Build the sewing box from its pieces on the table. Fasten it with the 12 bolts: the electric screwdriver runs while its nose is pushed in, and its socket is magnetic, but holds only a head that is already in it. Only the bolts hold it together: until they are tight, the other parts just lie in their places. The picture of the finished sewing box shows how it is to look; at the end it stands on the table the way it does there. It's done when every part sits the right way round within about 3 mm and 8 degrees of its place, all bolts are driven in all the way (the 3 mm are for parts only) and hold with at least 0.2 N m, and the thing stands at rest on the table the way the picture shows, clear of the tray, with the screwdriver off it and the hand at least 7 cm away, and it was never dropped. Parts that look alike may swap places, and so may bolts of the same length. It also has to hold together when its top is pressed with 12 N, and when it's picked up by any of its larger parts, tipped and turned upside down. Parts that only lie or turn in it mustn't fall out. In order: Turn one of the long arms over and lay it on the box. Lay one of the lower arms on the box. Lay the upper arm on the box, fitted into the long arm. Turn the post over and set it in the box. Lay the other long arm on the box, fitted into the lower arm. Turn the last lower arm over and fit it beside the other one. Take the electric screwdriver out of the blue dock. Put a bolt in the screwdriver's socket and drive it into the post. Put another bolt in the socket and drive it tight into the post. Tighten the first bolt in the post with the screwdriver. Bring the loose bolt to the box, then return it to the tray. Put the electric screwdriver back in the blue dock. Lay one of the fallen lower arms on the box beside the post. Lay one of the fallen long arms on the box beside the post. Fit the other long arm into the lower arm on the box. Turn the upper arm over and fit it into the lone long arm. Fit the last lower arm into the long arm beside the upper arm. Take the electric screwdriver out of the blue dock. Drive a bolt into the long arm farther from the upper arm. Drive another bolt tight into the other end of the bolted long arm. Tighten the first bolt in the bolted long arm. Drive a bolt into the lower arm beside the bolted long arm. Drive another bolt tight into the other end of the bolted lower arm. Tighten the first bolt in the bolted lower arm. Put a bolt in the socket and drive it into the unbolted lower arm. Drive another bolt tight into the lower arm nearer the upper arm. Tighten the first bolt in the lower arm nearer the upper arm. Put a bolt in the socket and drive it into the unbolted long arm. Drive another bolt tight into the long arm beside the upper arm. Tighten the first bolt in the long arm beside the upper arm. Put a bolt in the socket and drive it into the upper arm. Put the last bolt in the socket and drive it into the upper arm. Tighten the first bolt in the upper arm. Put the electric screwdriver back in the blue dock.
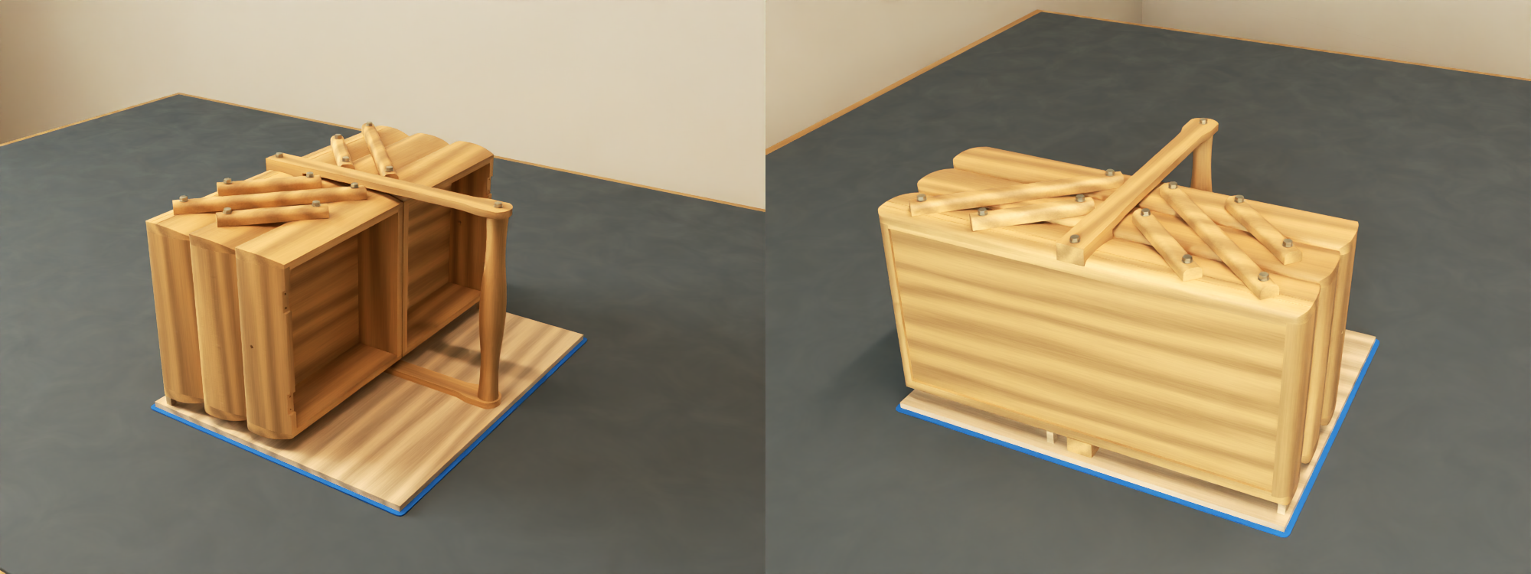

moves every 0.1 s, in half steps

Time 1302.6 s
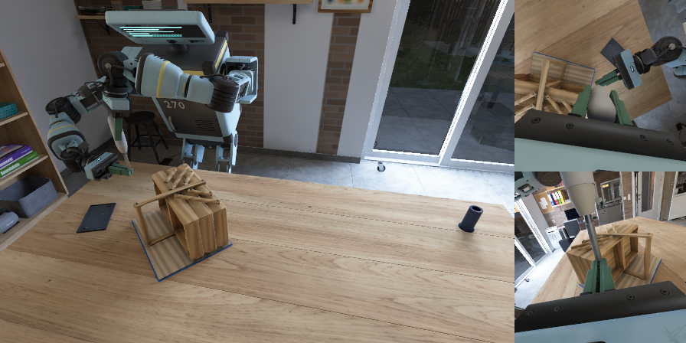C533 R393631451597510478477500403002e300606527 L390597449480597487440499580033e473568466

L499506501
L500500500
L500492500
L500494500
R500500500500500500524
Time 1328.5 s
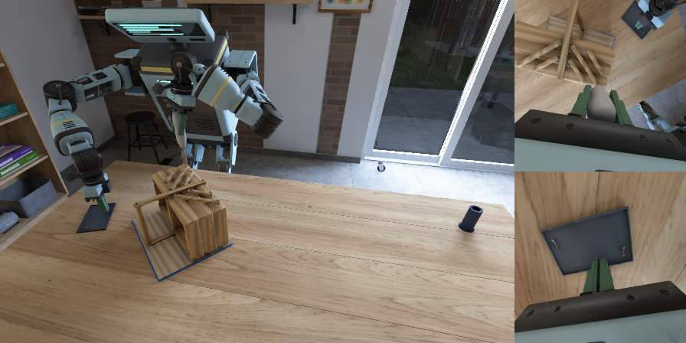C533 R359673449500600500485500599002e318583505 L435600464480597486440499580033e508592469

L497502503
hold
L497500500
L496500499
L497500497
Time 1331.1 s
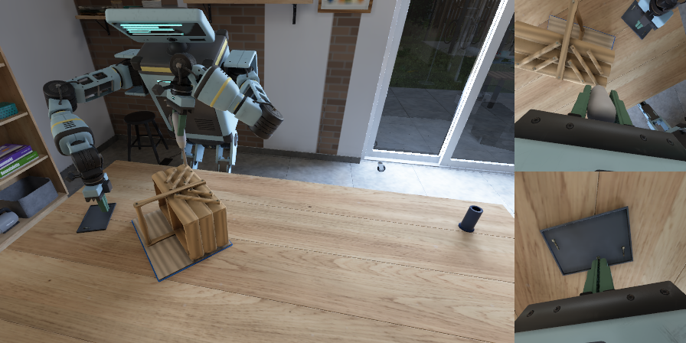C533 R359673449500600500485500599002e318583505 L434601464480597486440499580033e508592469

hold
L500508500
L500510500
hold
hold
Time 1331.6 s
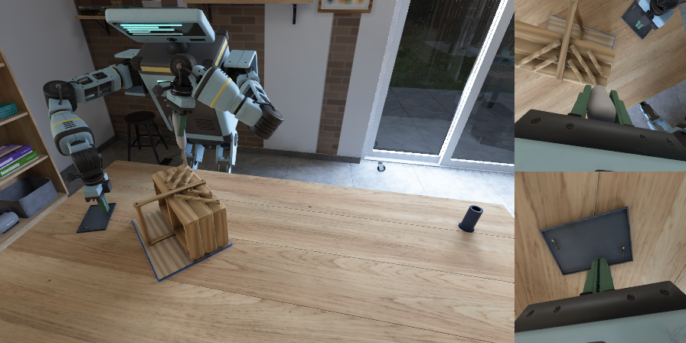C533 R359673449500600500485500599002e318583505 L434601464480597486440499580033e508593469

L500508500
hold
L500510500
hold
hold
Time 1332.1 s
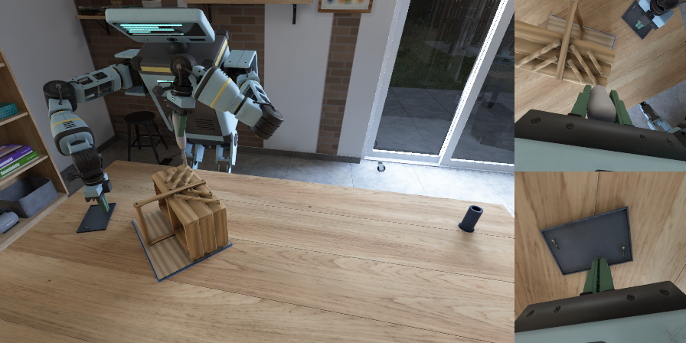C533 R359673449500600500485500599002e318583505 L434602464480597486440499580033e508593469

hold
hold
hold
hold
hold
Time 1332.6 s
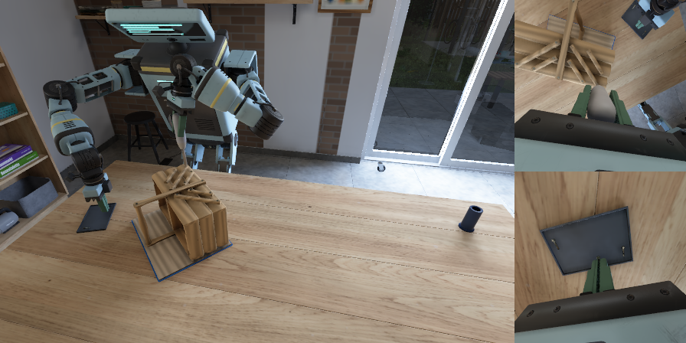C533 R359673449500600500485500599002e318583505 L434602464480597486440499580033e508593469

Le496514501
L500508500
L500510500
L500504500
L500496500e504488499
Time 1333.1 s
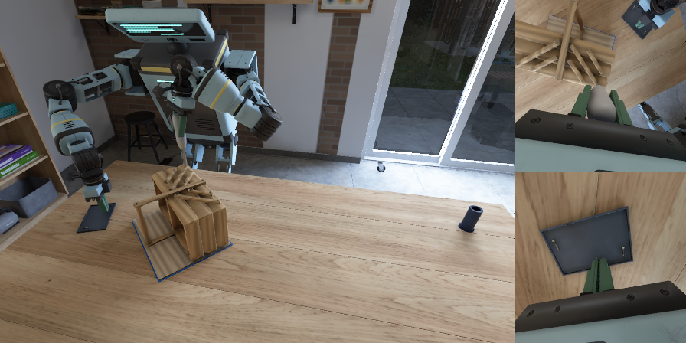C533 R359673449500600500485500599002e318583505 L434602464480597485440499580033e508594469

L500490500e509478497
L500488500
L500484500e506476497
L500484500e510472499
hold
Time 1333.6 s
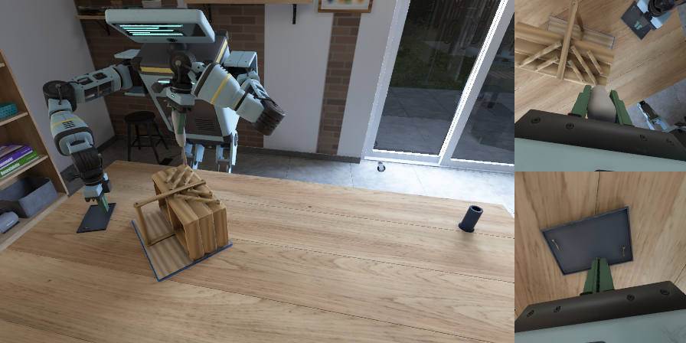C533 R359673449500600500485500599002e318583505 L434599464480597486440499580033e509588469

hold
hold
hold
hold
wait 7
L500496500e503490500
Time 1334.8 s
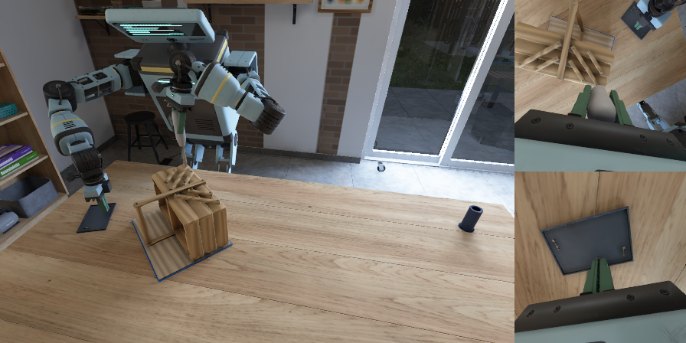C533 R359673449500600500485500599002e318583505 L434599464480597486440499580033e510588469

R500496500500502500500 L500488500
R500490500500506500500 L497480500e503470497
R500486500499514499500 L490472498e500456497
R501486501500522500500 L476468492e490448496
R503486500500528500500 L451472486e472442494
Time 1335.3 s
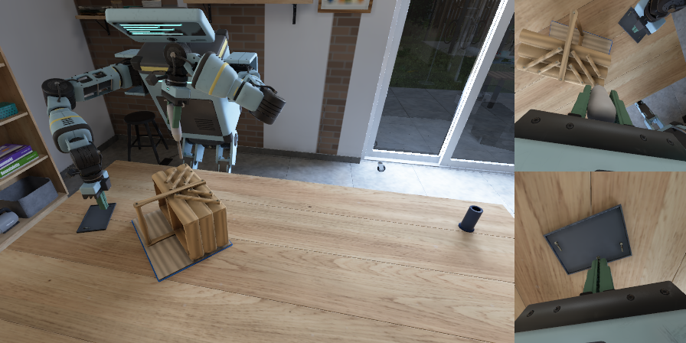C533 R359670449500600500497500600002e318581505 L430593463480597486440499580033e509579468

R503492500500534500500 L431482480e456438492
R501492499500536500500 L420484474e444438493
R501494501500536500500 L413488473
R503490500500536500500 L410486473
R500492500500536500500 L411490474
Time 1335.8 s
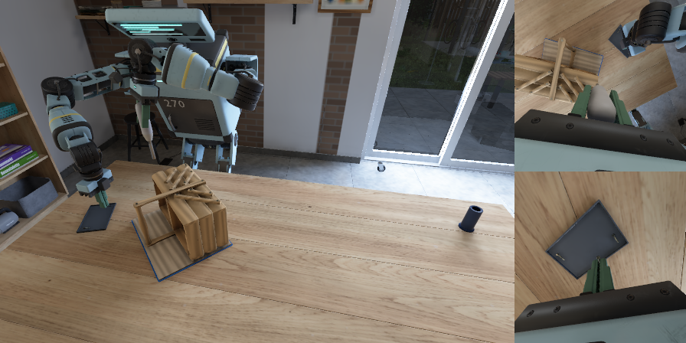C533 R359667449500600500535500594002e318580505 L405589454481597486440499580033e487566466

R500494500500536500500 L413490476e418480504
R501492501500538500500 L418492479
R503492500500538500500 L430496482
R501492499500536500500 L448498486
R503492500500536500500 L469502491
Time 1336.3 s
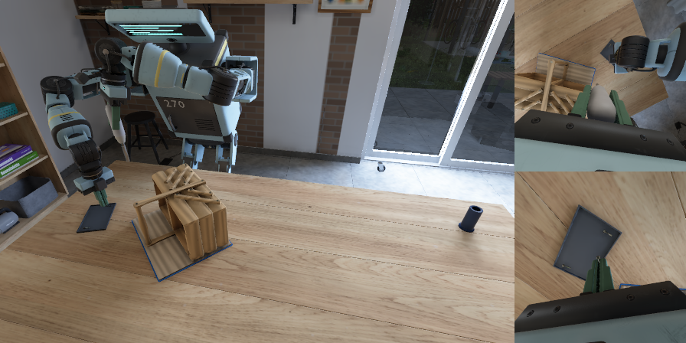C533 R360666449500600500562500578002e317579505 L389589450480597486440499580033e472563467

R503490500500536500500 L487504496
R503492500500536500500e501488499
R501492501500536500500
R501492501500536500500
R500492500500536500500
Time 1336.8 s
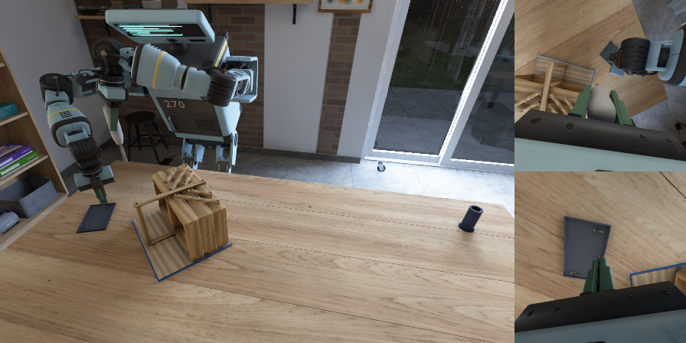C533 R360663449500600499585500552002e317577505 L389589449480597486440499580033e471564467

R503494500500538500500
R503492500500538500500
R501492501500536500500
R501492501500536500500
R501492501500536500500
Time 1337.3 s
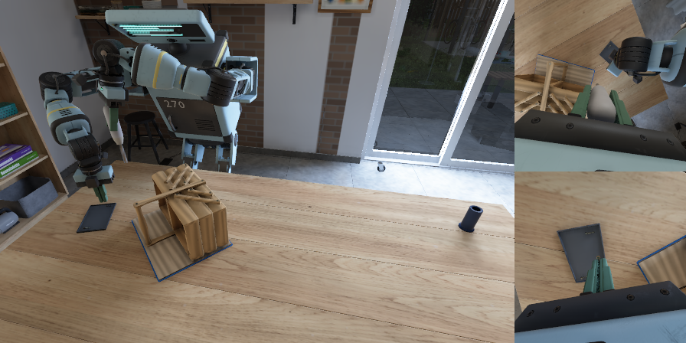C533 R361661449500600499598500519002e317575505 L389590449480597486440499580033e471564467

R503492500500536500500
R503494500500536500500
R503492500500536500500
R501492501500536500500e504486499
R501492501500536500500
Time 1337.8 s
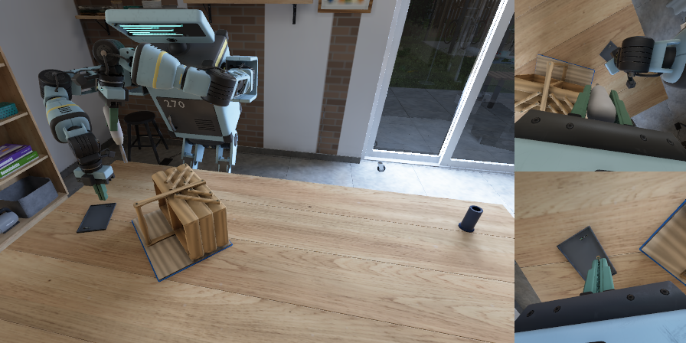C533 R361659450500600499599500484002e318573505 L389589449480597486440499580033e471564468

R503492500500536500500
R503494500500538500500
R501492499500536500500
R501492501503534500500
R503488503507534496500
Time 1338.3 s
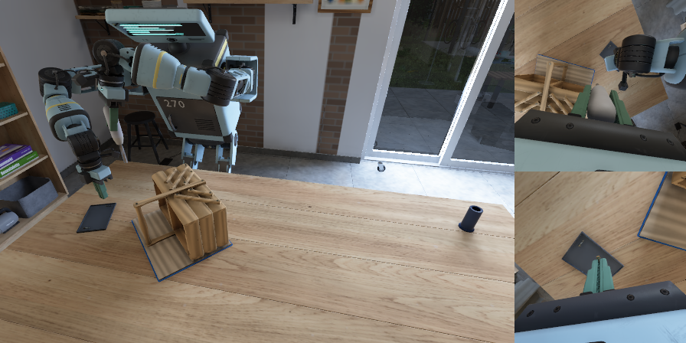C533 R362657450500600501588500452002e318571505 L389590449480597486440499580033e471564468

R507486504511530492500
R510486504516526488500
R511484506519524485500
R511482506522524482500
R513482507523524481500
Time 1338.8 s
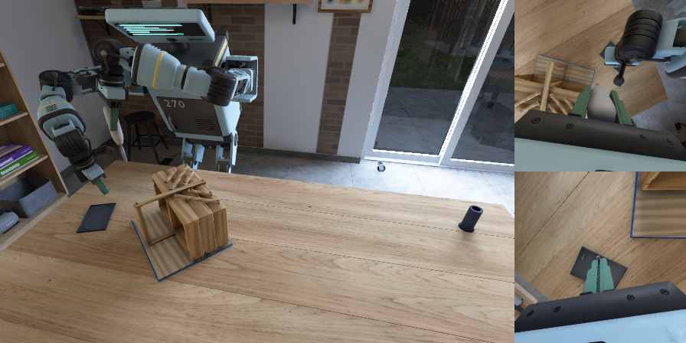C533 R365653452516597516573500431002e318574505 L389590449480597486440499580033e471563468

R514482506522522479500
R514482506519522479500
R517480506517522478500
R518482505516522476500
R518484505516524476500
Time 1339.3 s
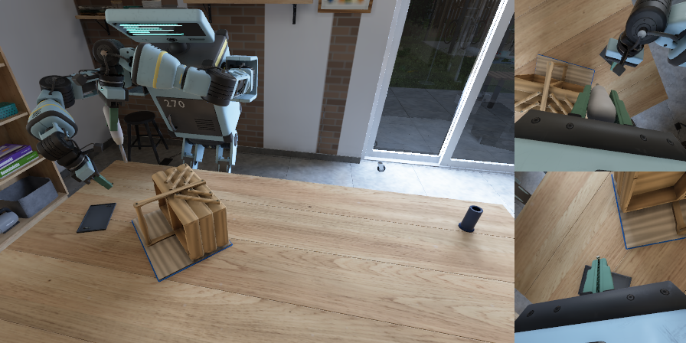C533 R369648453540588527557500418002e317578505 L389590449480597486440499580033e471563468

R520482503515524475500
R520482503513522473500
R521482505513522473500
R521484505512524472500
R521484502510522473500
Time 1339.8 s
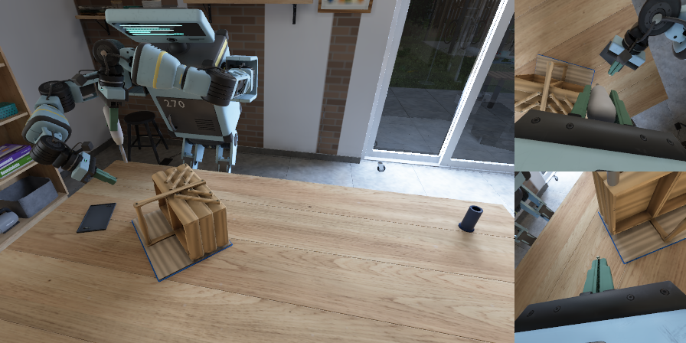C533 R375643454565571526537500407002e313584509 L389590449480597486440499580033e471563468

R523486500509522472500
R524486499508522470500
R521486499506524472500
R521486499506524472500
R521486499505524470500
